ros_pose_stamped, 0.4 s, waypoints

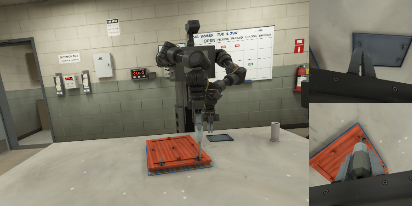R 671 -280 203, 0 0 -100, 89 -46 0, 34. L 413 -64 50, 0 0 -100, 40 92 0, 6. Base. Camera 1255 -586 428, -97 18 -16, 20 98 -9
right_pose: {position: {x: 0.6713, y: -0.2796, z: 0.2034}, orientation: {x: 0.854, y: 0.520, z: 0.002, w: 0.000}}
right_gripper: {position: 0.0340}
left_pose: {position: {x: 0.4133, y: -0.0637, z: 0.0504}, orientation: {x: 0.205, y: 0.979, z: 0.000, w: 0.002}}
left_gripper: {position: 0.0060}
base: {forward: 0.0000, left: 0.0000, turn_left: 0.000}

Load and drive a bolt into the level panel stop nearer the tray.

right_pose: {position: {x: 0.6714, y: -0.2799, z: 0.1995}, orientation: {x: 0.854, y: 0.520, z: 0.003, w: 0.000}}
right_gripper: {position: 0.0241}
left_pose: {position: {x: 0.4138, y: -0.0639, z: 0.0500}, orientation: {x: 0.205, y: 0.979, z: 0.000, w: 0.002}}
left_gripper: {position: 0.0080}
